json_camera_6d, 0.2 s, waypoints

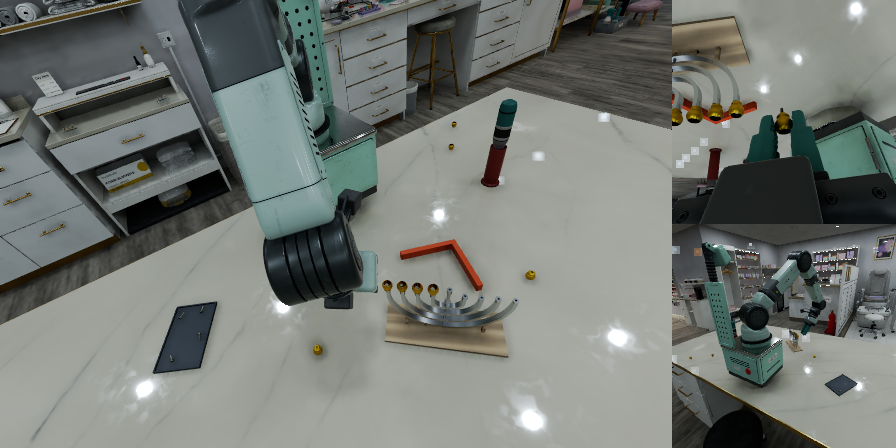R 24 87 485, 19 25 95, -98 2 19, 17. Camera 1330, -15 -72 -68
{"arm": {"position": [0.024, 0.087, 0.485], "rotation": [-0.032, 0.967, -0.252, -0.981, 0.017, 0.192], "gripper": 0.017}}

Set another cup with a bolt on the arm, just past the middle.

{"arm": {"position": [0.059, 0.082, 0.477], "rotation": [0.180, 0.945, -0.274, -0.982, 0.190, 0.011], "gripper": 0.014}}
